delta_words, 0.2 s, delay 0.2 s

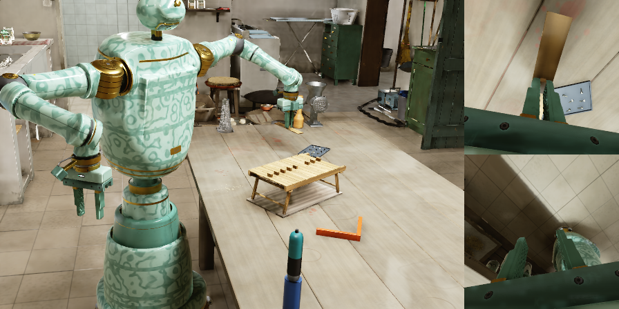R -339 569 1137, 0 100 0, -95 0 31, 44. L 269 632 2174, 0 100 1, 86 0 51, 7. Base. Camera 1507, 1 34 94, 100 -2 0

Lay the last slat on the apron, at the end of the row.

R down 1 tipaway 0 L right 15 up 20 near 65 cw 33 close 6 B500500500
